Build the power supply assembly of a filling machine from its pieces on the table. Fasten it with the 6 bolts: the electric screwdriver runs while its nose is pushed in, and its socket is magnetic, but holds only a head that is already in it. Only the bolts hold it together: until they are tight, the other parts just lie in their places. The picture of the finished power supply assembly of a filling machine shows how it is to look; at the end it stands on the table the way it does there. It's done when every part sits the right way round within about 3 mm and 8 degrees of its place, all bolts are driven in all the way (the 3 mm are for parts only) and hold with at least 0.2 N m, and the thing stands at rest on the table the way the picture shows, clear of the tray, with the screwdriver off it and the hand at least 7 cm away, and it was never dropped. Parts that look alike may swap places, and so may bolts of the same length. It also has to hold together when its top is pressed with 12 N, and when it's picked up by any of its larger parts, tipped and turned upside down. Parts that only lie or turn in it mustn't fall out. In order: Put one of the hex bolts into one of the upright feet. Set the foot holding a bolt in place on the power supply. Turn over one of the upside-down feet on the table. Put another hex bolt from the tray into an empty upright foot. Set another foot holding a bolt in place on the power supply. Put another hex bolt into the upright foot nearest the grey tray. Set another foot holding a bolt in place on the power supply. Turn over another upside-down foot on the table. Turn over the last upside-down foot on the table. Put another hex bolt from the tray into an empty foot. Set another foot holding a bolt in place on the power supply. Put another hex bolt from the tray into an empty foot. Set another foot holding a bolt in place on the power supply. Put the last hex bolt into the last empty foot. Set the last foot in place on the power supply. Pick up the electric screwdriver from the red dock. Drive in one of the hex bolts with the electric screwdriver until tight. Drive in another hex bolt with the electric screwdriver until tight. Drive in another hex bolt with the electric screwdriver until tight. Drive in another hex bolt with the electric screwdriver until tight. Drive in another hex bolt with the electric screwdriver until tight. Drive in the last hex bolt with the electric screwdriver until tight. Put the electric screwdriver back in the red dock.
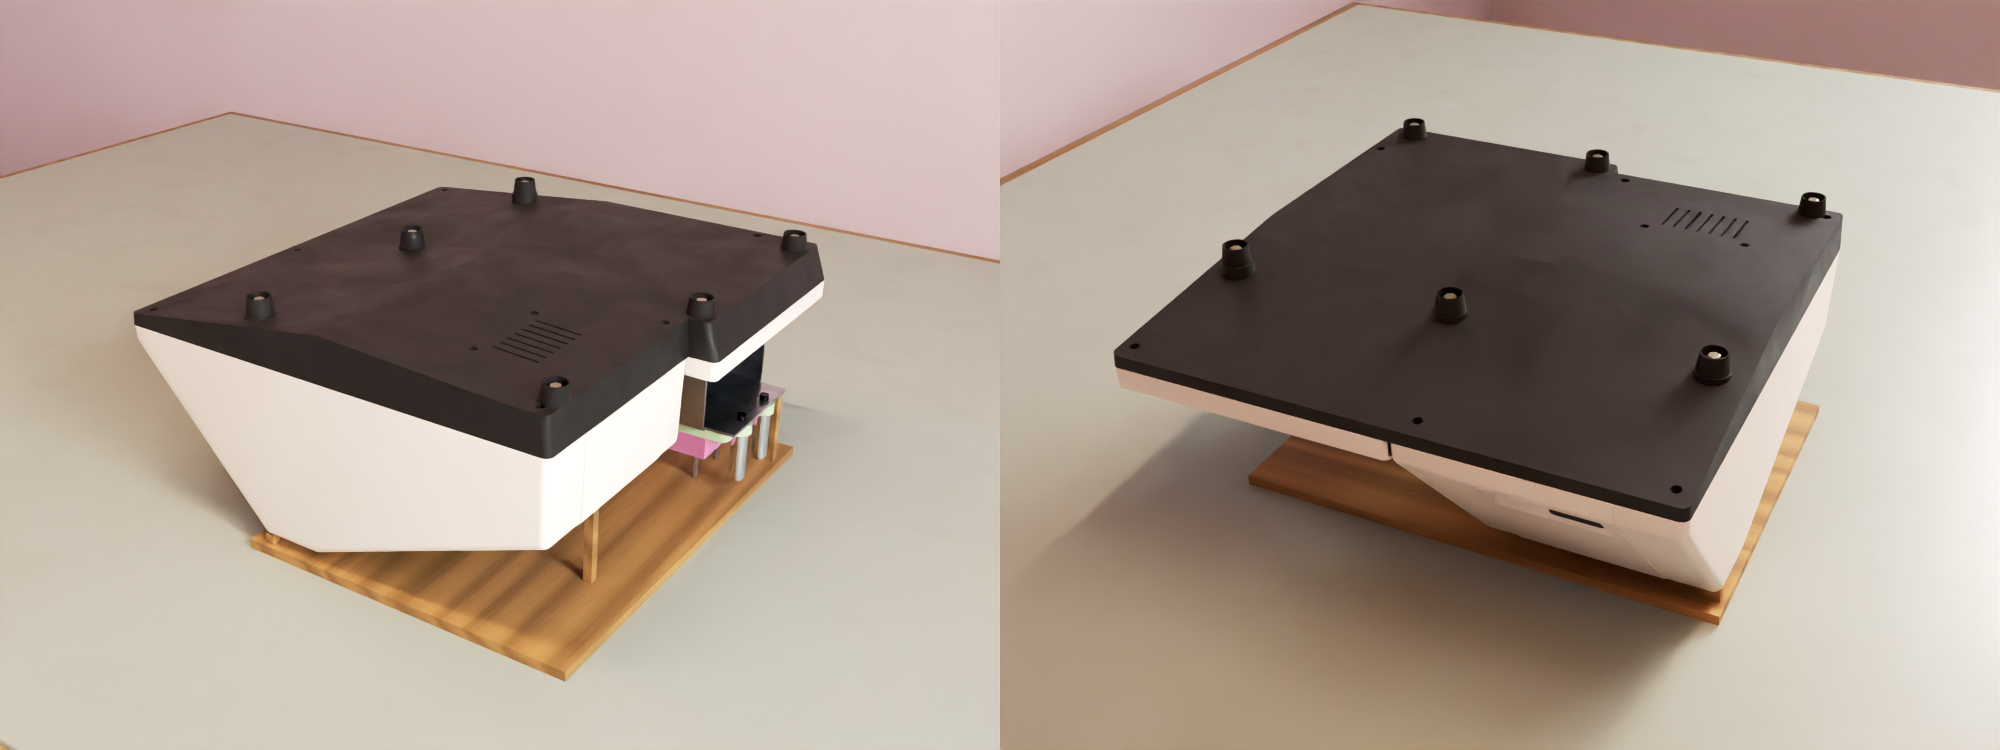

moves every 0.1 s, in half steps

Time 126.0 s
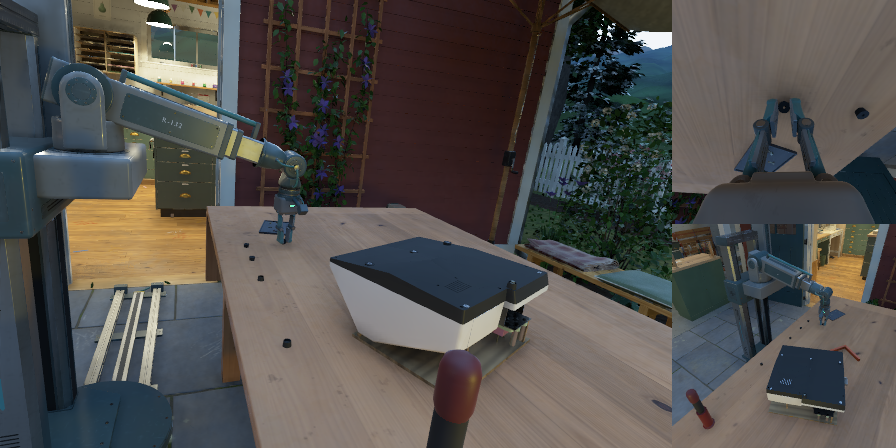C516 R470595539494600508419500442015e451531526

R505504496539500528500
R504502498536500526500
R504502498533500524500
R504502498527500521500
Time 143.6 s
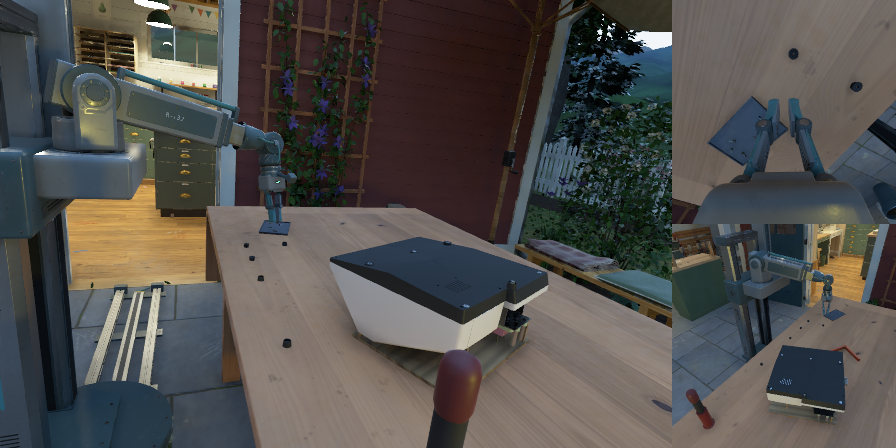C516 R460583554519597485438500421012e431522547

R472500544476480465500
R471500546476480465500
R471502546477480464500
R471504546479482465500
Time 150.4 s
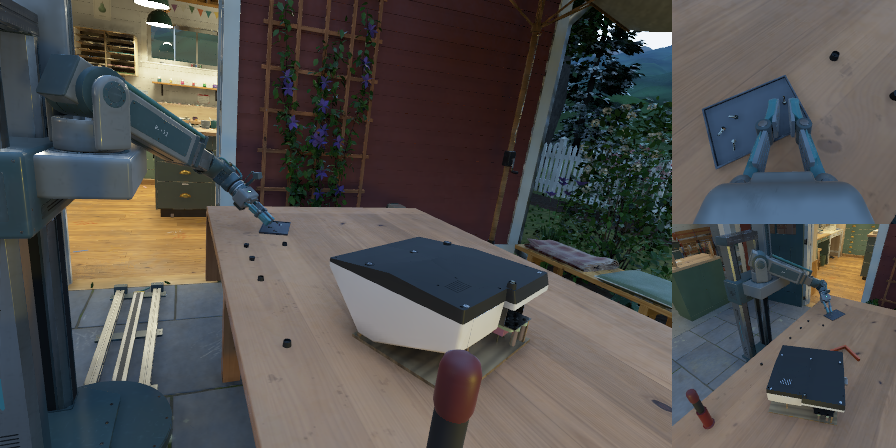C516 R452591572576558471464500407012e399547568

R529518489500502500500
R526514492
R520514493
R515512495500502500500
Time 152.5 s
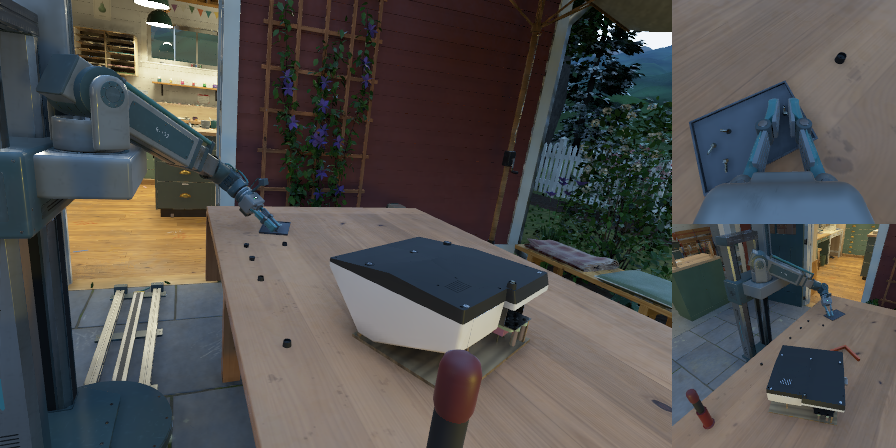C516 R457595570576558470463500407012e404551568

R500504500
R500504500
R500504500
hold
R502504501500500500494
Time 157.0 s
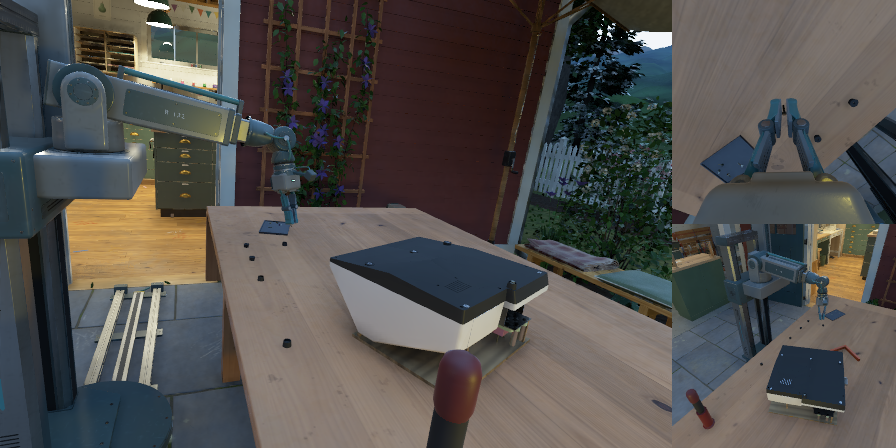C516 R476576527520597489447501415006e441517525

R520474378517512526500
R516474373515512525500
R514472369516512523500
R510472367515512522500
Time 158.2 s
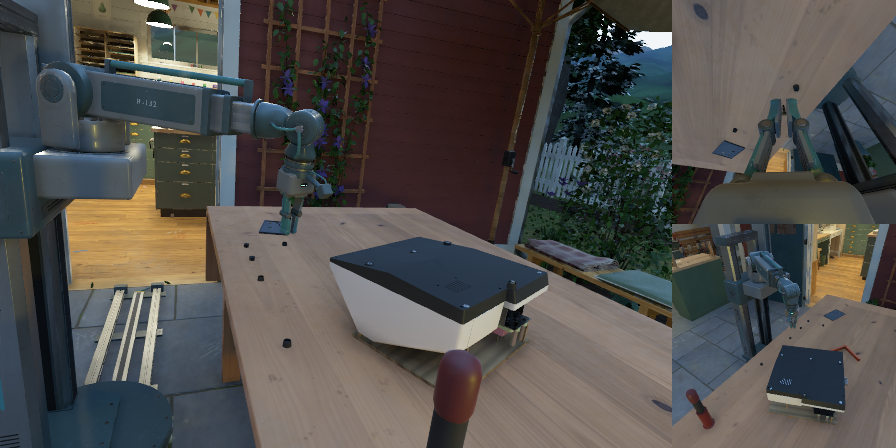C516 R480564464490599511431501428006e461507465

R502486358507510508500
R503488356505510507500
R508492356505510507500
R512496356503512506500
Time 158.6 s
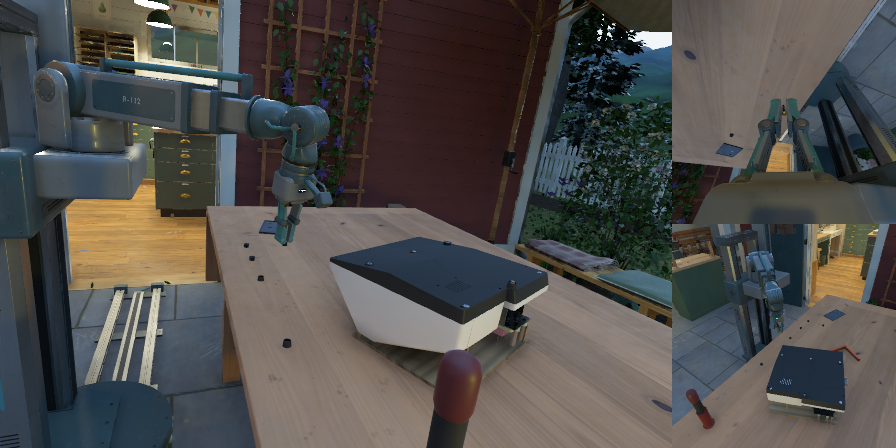C516 R481562441487598516427501432006e465506444

R518506358504510505500
R523518361502510504500
R528532366502510504500
R531544372501510503500
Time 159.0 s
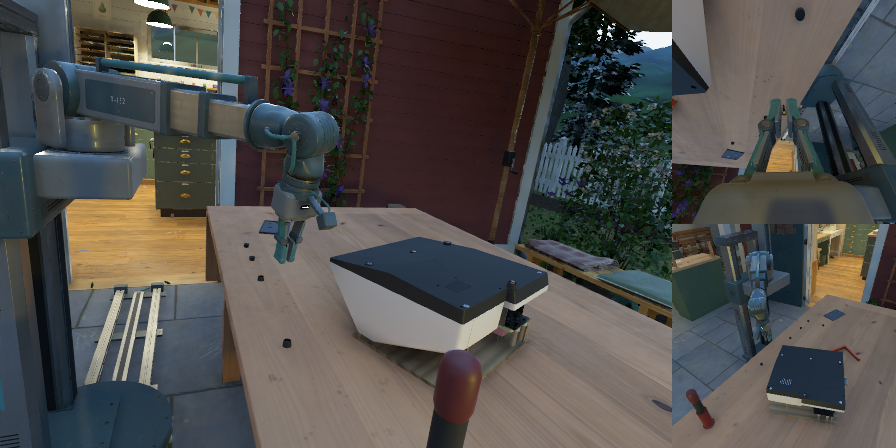C516 R485565420485597519423501436006e470508424

R532556386502510501500
R531566407500508500500
R525574433500508500500
R519574456
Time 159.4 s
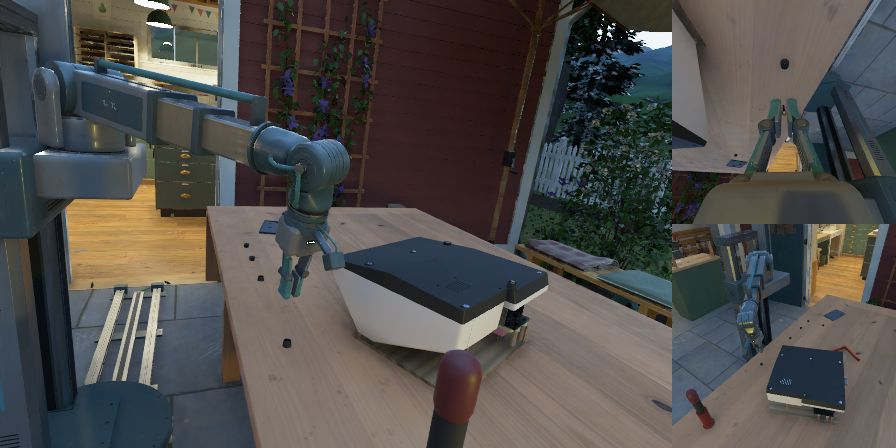C516 R489575405486597520420501440006e476516408

R513568473500506500500
R509558484
R507546492500504500500
R504532498
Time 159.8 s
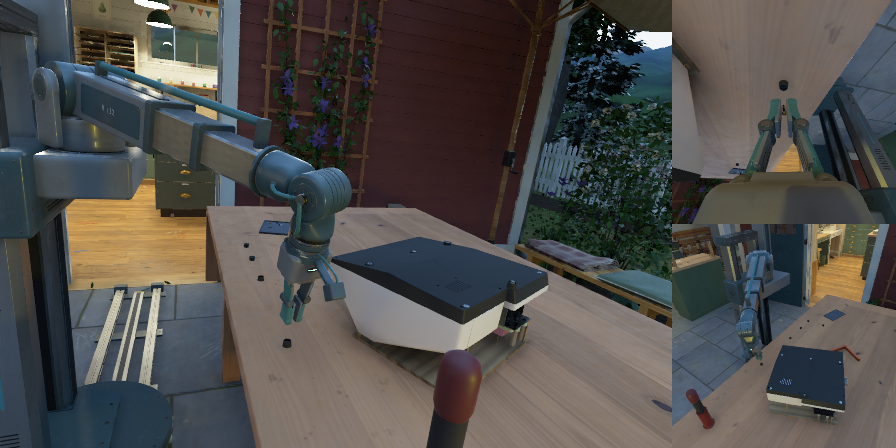C516 R491584403486597521419501442006e478525405

R501520498
R500510500
hold
hold
hold
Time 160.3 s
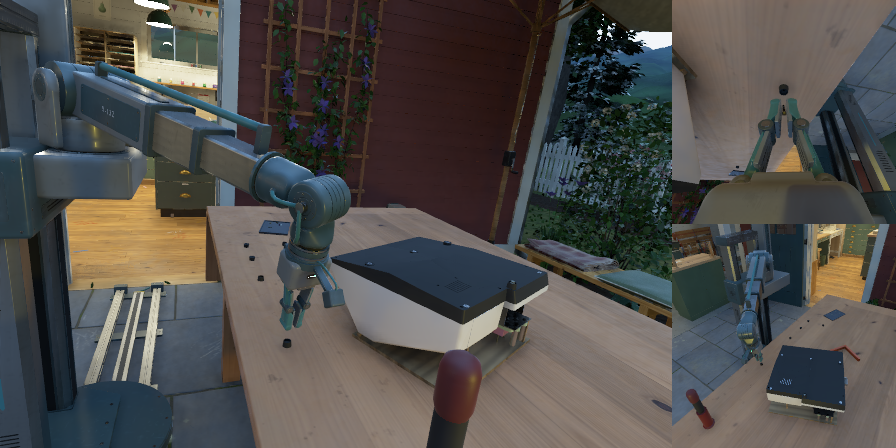C516 R491586403486597521418501442006e478527404

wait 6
R500504500
R500516500
R500526500
R498532499
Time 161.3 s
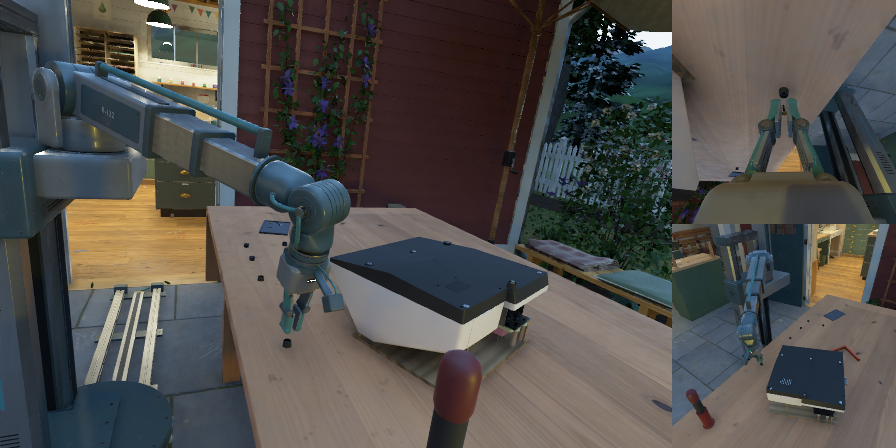C516 R491588403486597521418501442006e478528404

R498532499
R500528500
R500522500
R501516503
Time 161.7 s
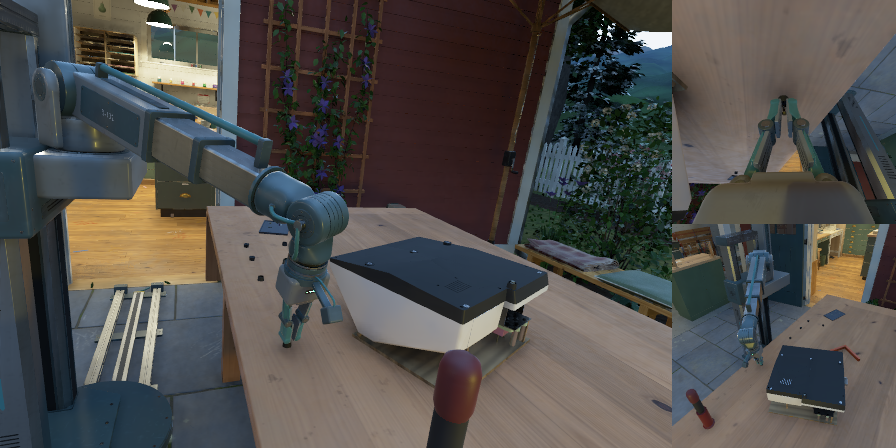C516 R491593403486597521418501442006e478532404

hold
hold
R500502500
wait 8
R498502499
hold
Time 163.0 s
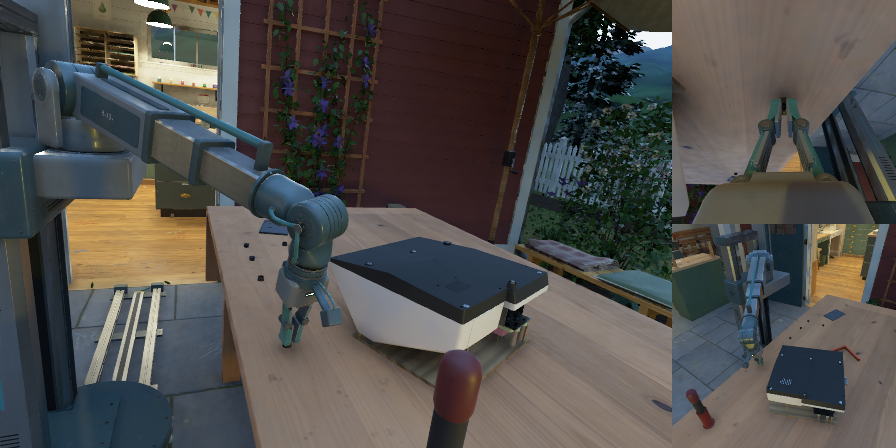C516 R491594403486597521418501442006e478533404

R499504497
hold
R500504500
R500504500
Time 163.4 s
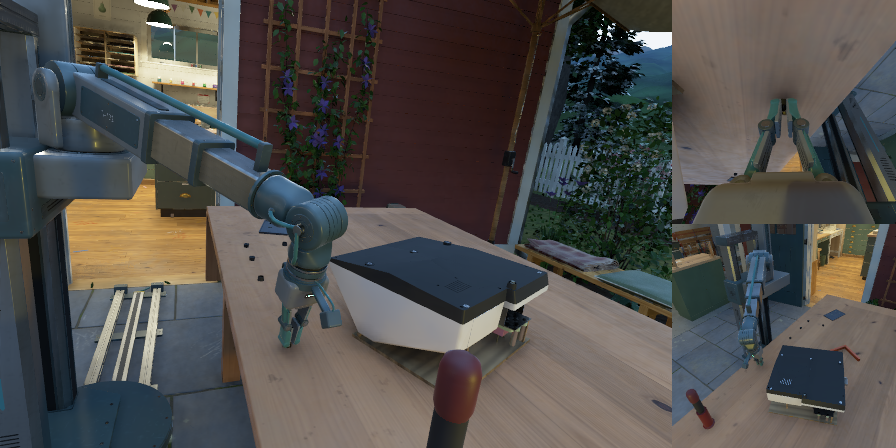C516 R491595402486597521418501442006e478534404

R500504500
hold
R499504502
hold
R497502501
R498502499
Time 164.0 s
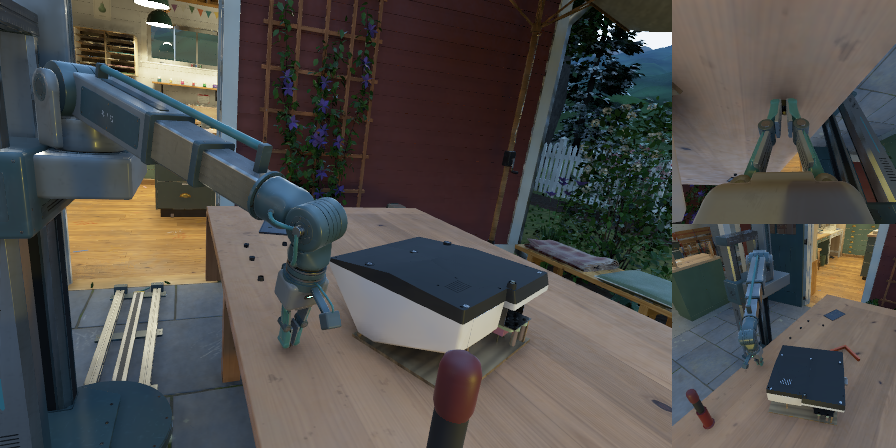C516 R490595403486597521418501442006e478534404

R502500497
hold
R503502499
R501502503
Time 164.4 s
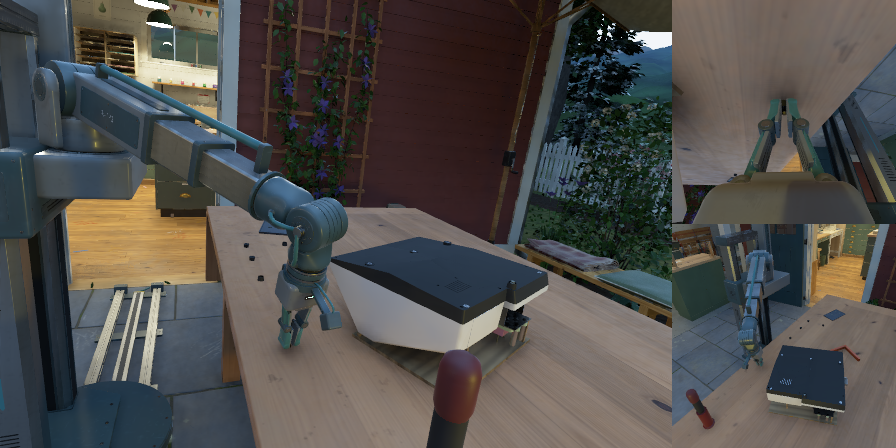C516 R491595402486597521418501442006e478534404

R501504503
R499504502
hold
R498504499
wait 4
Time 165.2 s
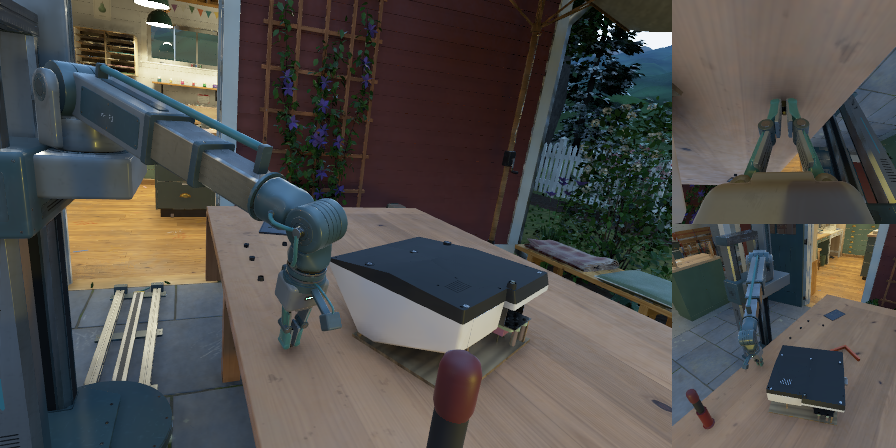C516 R491595402486597521418501442006e478535404

R500504500499500502500
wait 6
R498502499
R498500499
hold
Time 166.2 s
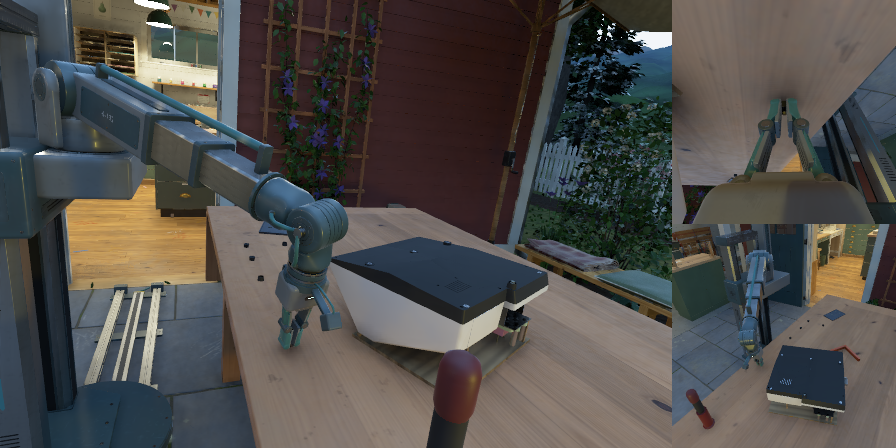C516 R491595402486597521418500442006e479535404

R500500500500500500520
hold
hold
R500500500498500499500
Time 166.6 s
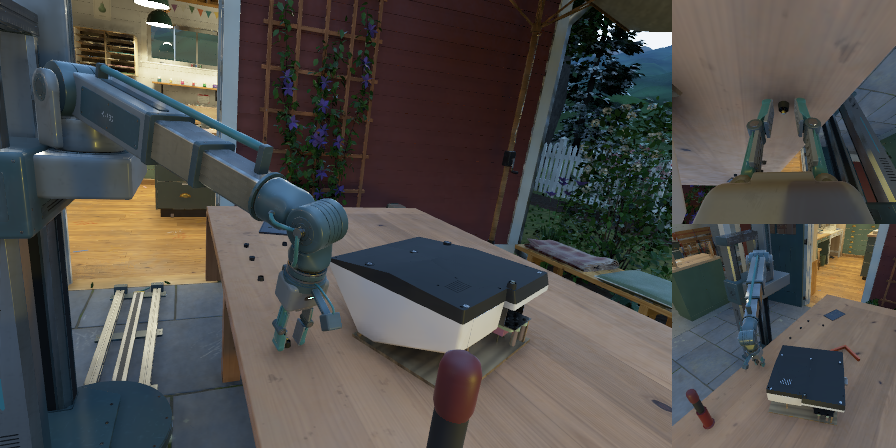C516 R491595402486597521418500442026e478535404

R500500500495500497500
R499500502488500493500
R499500502483498490500
R498500503477498484500
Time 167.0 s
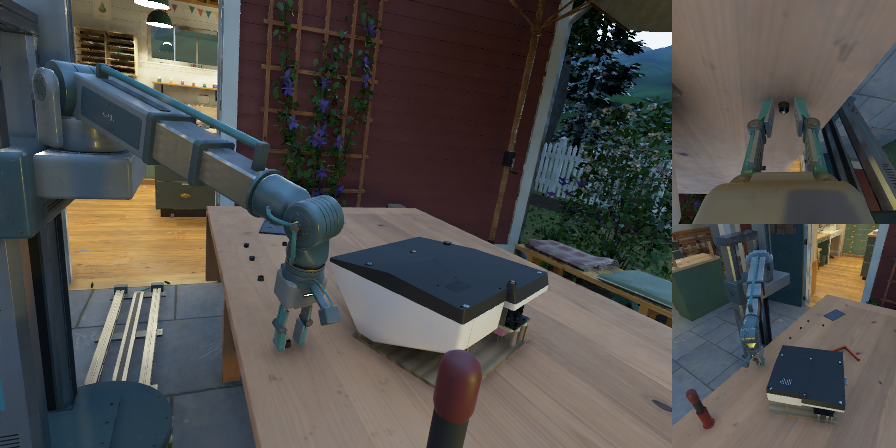C516 R490595403489598514419500442027e477534407

R497500505473500479500
R497500505467500476500
R497500505464500474500
R499500506464500474500
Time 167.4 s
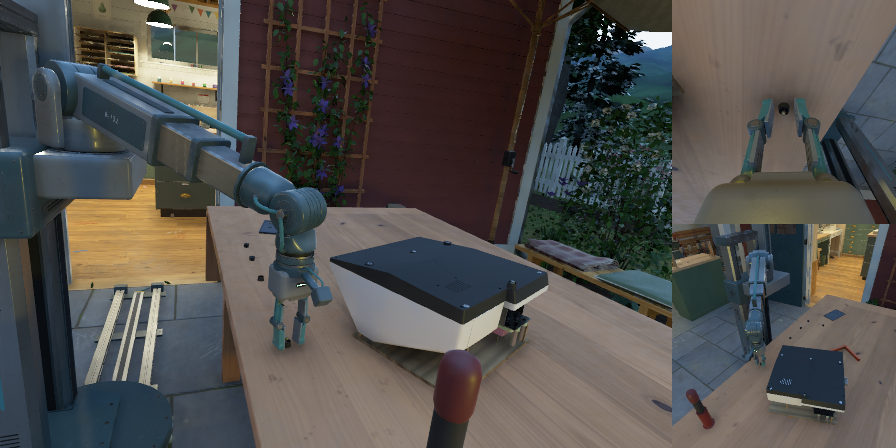C516 R490596403502600497419500442027e470533416

R499500506466500475500
R497502505469500477500
R498502503473500479500
R498502503476500481500
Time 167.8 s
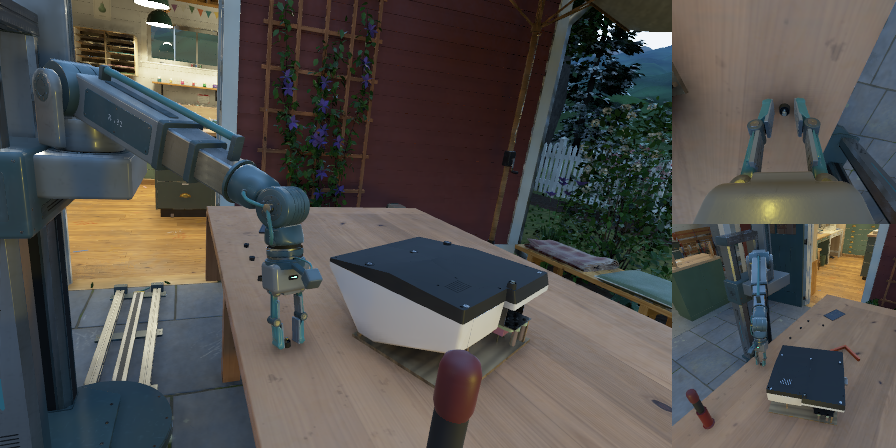C516 R490596404514597481418500442027e462534426

R499500502479500485500
R498500503482500487500
R499502502487500490500
R499502502491500492500
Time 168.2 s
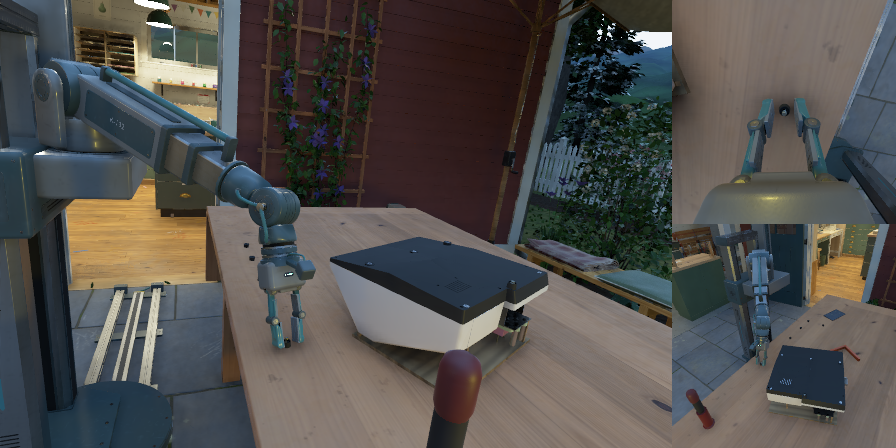C516 R490596404520594472418500442027e457535431

R498502499
R498500499497500498500
hold
R500500500498500499500
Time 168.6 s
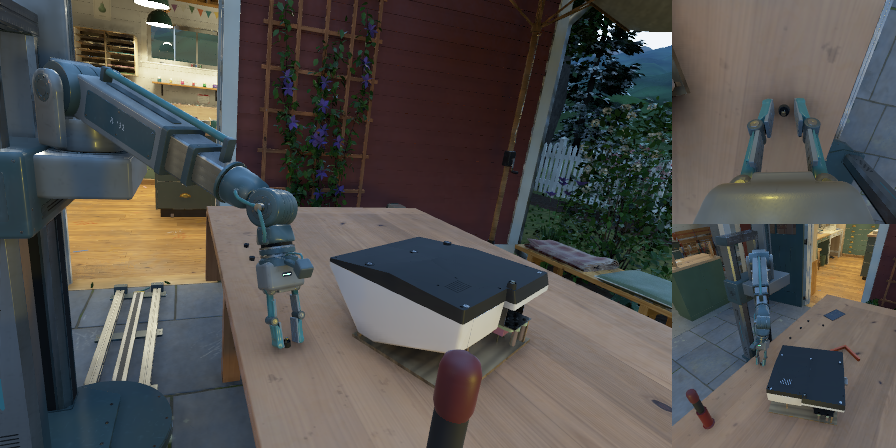C516 R489596404522593470418500442027e456536433

hold
hold
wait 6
R500500500500500500485
hold
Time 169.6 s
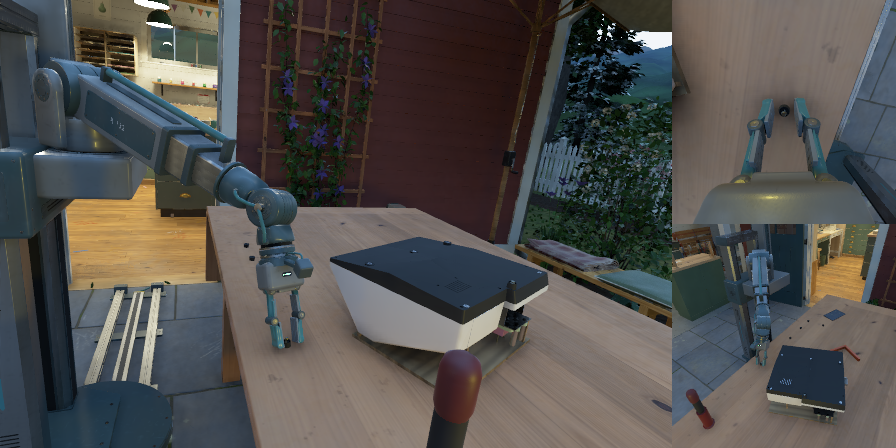C516 R489596404522593469419500442027e456536433

hold
hold
hold
hold
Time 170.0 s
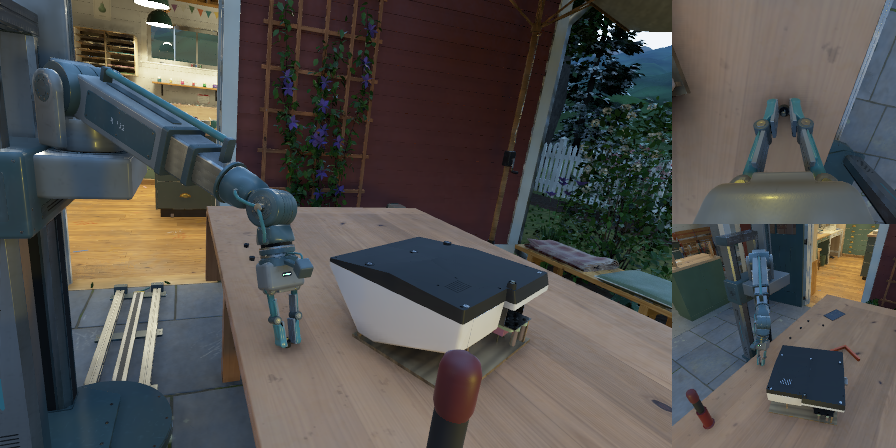C516 R489596404522593469419500442015e456536433

R500494500500500500495
R500484500
R500478500
R498478499
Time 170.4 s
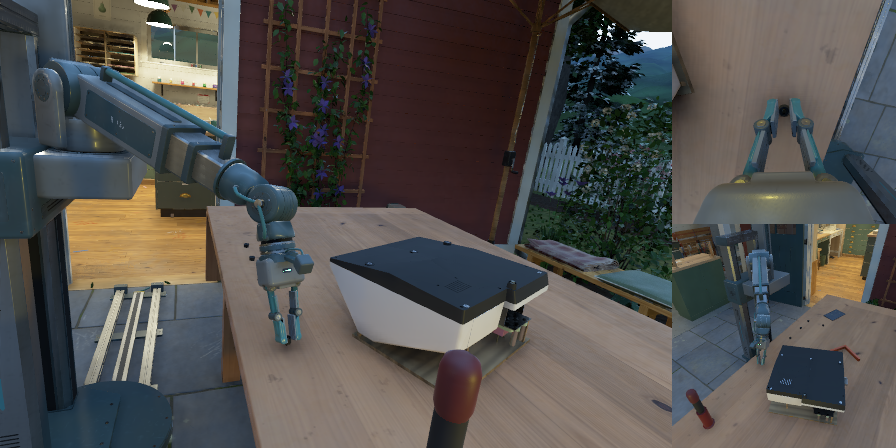C516 R489594404522593469419500442015e456534433

R498484499
R500490500
hold
R500498500
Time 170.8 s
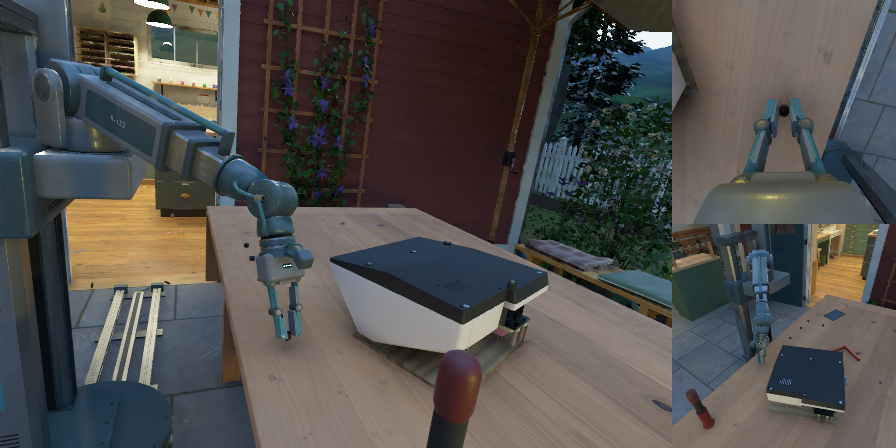C516 R489592404522593469419500442015e456533433

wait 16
R500498500
R502490501500502500500
R503476499500504500500
R507456500498508499500
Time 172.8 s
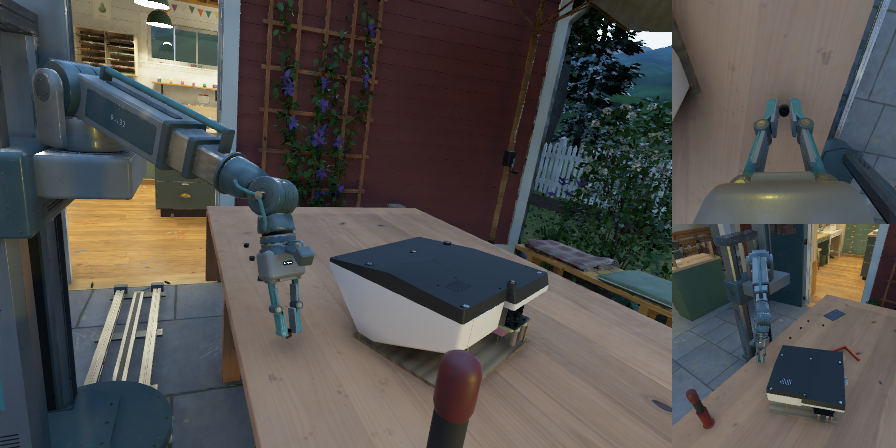C516 R489590404521593469418500443015e456531433

R512436500497510498500
R523414500497514498500
R532398500497518498500
R548384500497522498500
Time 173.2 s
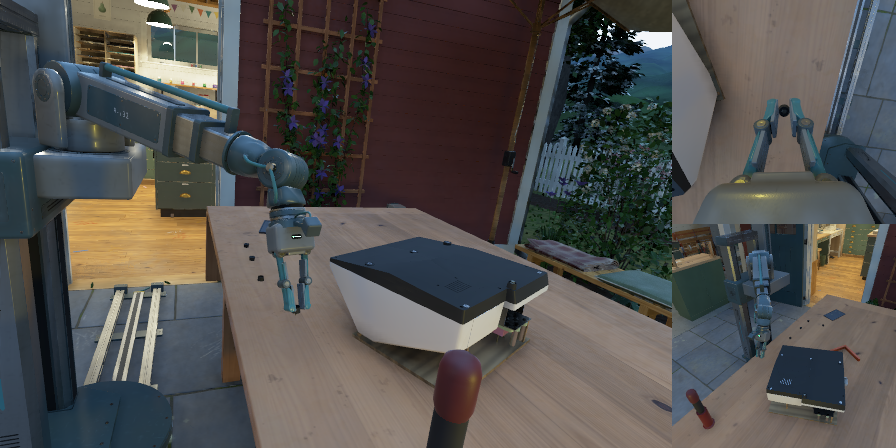C516 R493577404520592466414500450015e459522434

R562378501495522497500
R577382503495524497500
R590392504495524497500
R604406508497524498500
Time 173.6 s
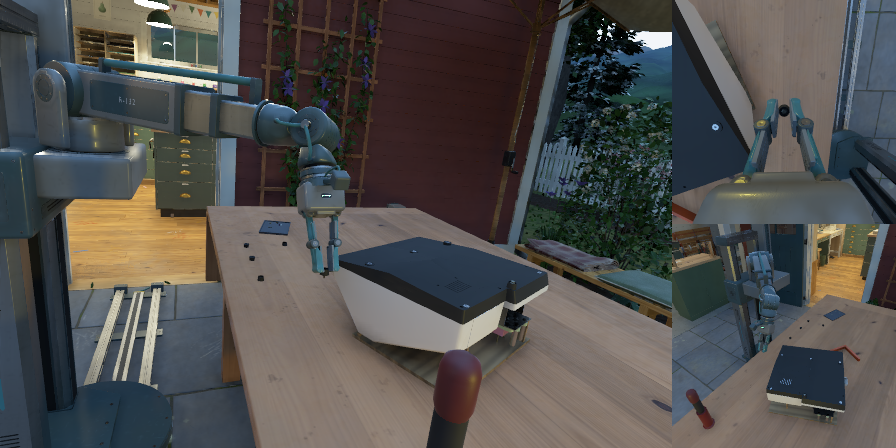C516 R505559405517591461408500461015e470507436

R614418511497522498500
R622430518497522501500
R626442522497522501500
R630454527498522499500
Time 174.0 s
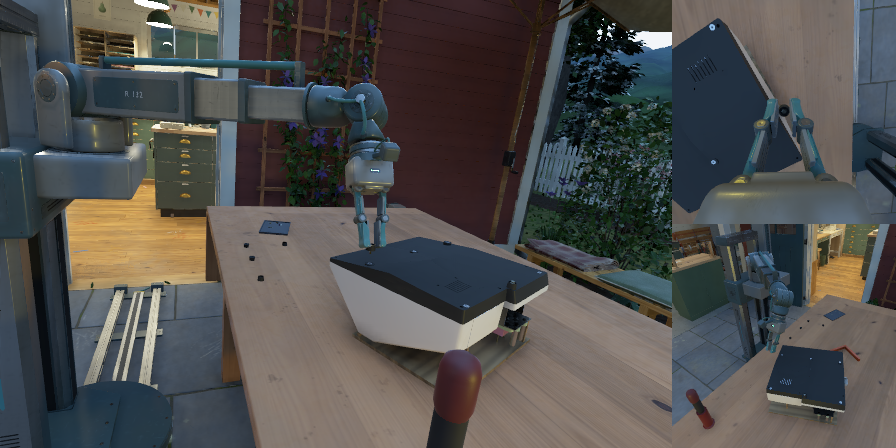C516 R524548407512590458404500473015e491498438

R633462529498522499500
R634470532500522500500
R636476533500522500500
R637486538501520498500
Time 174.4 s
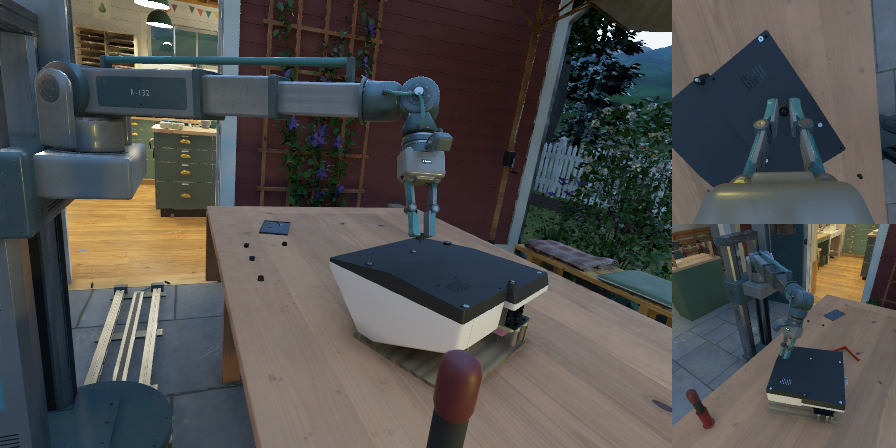C516 R545543412506590457401500485015e514493442

R639494539501520498500
R640500542503520499500
R640506542503520499500
R639510544503520499500
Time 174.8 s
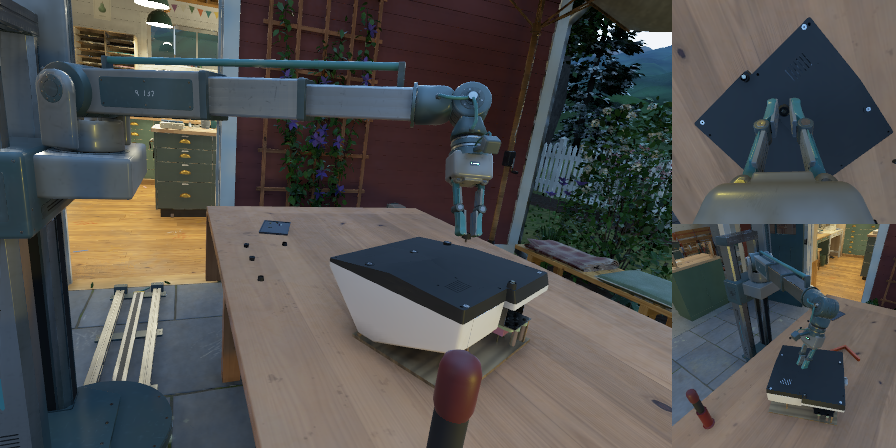C516 R567543419502590457400500496015e538492447

R638514546503520499500
R634518548504518500500
R630522548504518500500
R620528545505516499500
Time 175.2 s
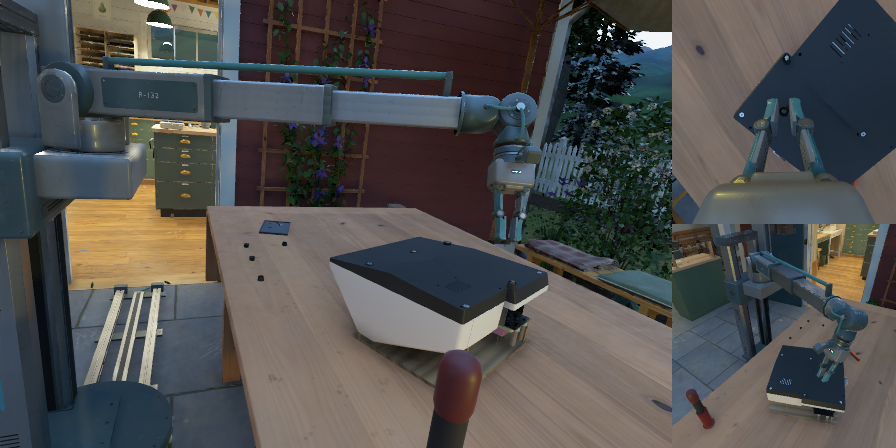C516 R588546426498591459400500506015e562494452

R608530542505516499500
R592532537505514499500
R576530533504512500500
R559530525503508499500
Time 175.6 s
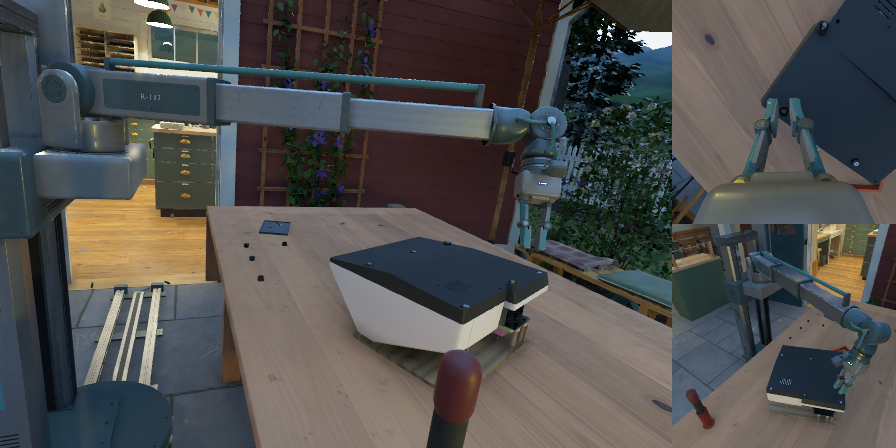C516 R602551432495592462401500514015e579498456

R544528519503506499500
R528524512503504499500
R516518505
R506512501
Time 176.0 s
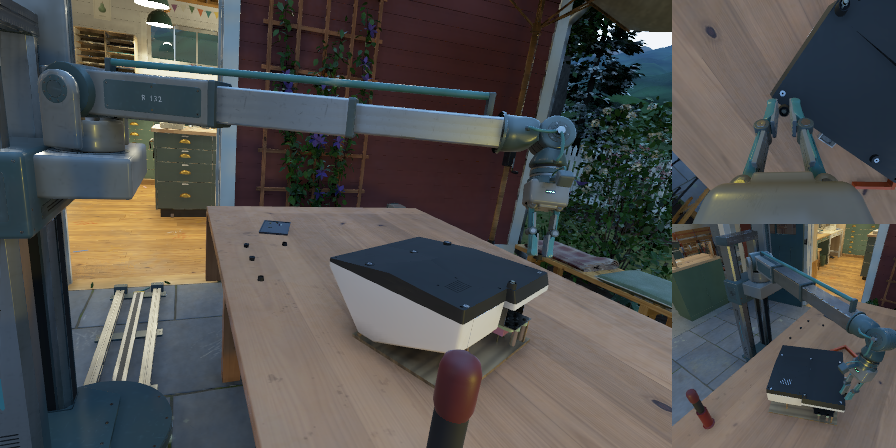C516 R607554434494593463401500516015e586501458

R503506499500502500500
hold
hold
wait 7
R499502495
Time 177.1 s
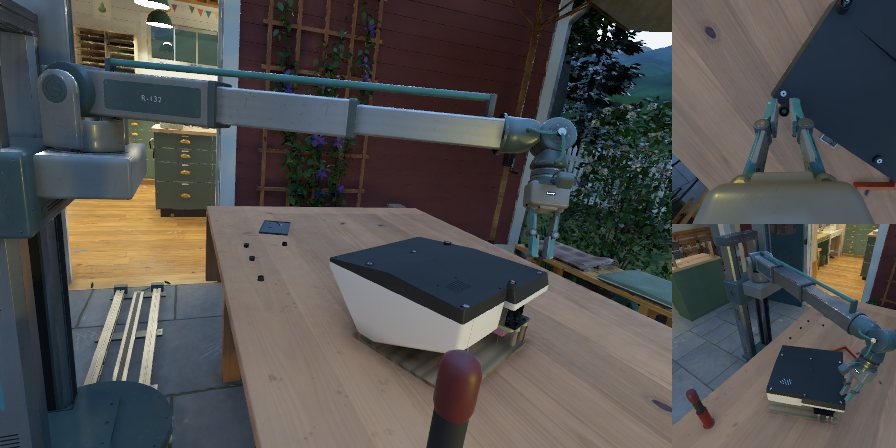C516 R607555434494593463401500517015e586502457

R497506485
R495508476
R496510475
R499510478
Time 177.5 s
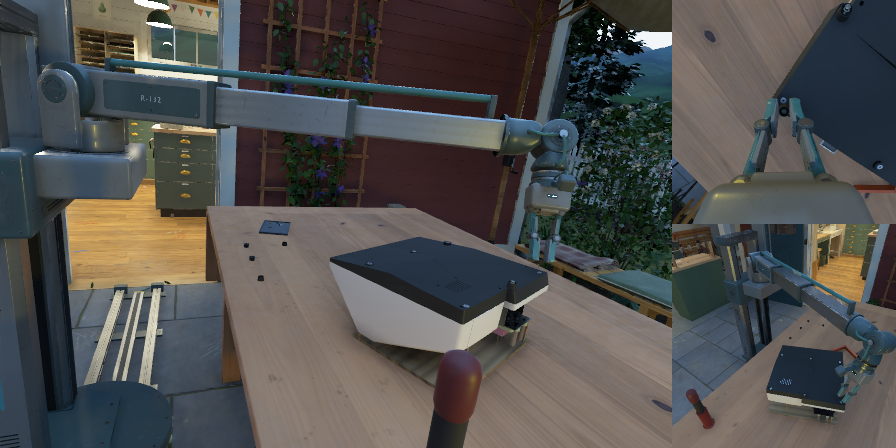C516 R607556431494593463401500517015e586503455

R500508484
R500508488
R500506493
hold
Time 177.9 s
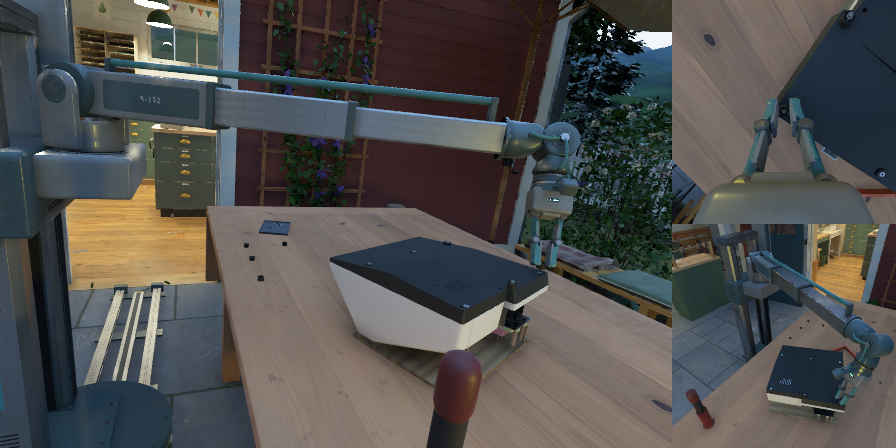C516 R607557429494593463401500517015e586504453

hold
hold
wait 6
R500504500
R501506498
